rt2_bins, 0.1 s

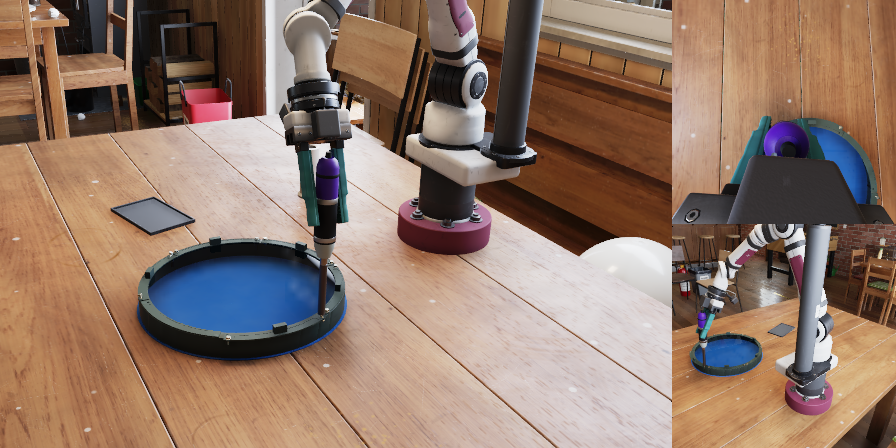R 358 214 188, 8 44 -90, 99 -10 4, 30. Camera 787 1018 585, -44 -80 -41, -88 47 3

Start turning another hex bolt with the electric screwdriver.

0 129 128 128 127 129 127 255
